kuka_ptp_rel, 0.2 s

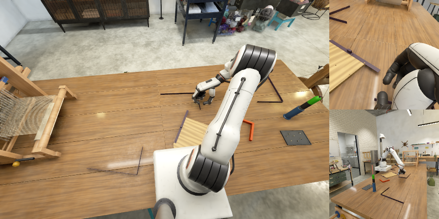R joints 32 49 85 -119 -102 97, 484 -161 51, -42 14 -90, 22 97 5, 7, tips 24 46 155, 25 87 157, 9 62 105, -14 57 94, -30 56 84. Torso joints 497. Base. Camera 11 147 789, 53 -6 -85, -12 -99 0

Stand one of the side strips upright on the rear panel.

PTP_REL {A1 0.02, A2 1.09, A3 -0.32, A4 -0.39, A5 0.89, A6 -0.78}
GRIP(6.8)
